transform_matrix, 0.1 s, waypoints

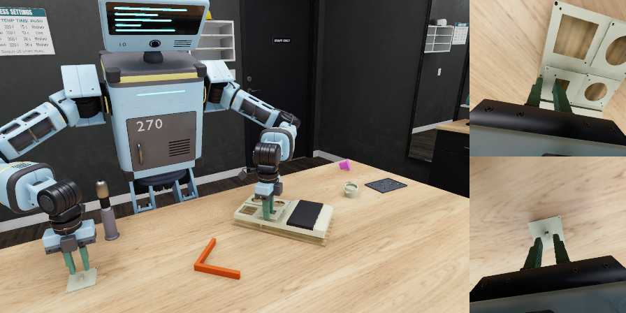R 409 -337 803, 0 1 -100, 8 100 1, 22. L 467 228 822, 0 0 -100, -58 81 0, 22. Base. Camera 1159 -225 1294, -85 42 -31, 46 89 -5
right matrix: -0.997 0.076 0.001 0.409 0.076 0.997 0.007 -0.337 0.000 0.007 -1.000 0.803; gripper: 0.022
left matrix: -0.815 -0.580 -0.004 0.467 -0.580 0.815 -0.002 0.228 0.004 0.001 -1.000 0.822; gripper: 0.022
base: 0.000 0.000 0.000

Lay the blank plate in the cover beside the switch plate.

right matrix: -0.997 0.075 0.003 0.409 0.075 0.997 0.008 -0.338 -0.002 0.008 -1.000 0.791
left matrix: -0.815 -0.579 -0.004 0.468 -0.579 0.815 -0.002 0.227 0.004 0.001 -1.000 0.820; gripper: 0.010
base: -0.001 0.000 0.000
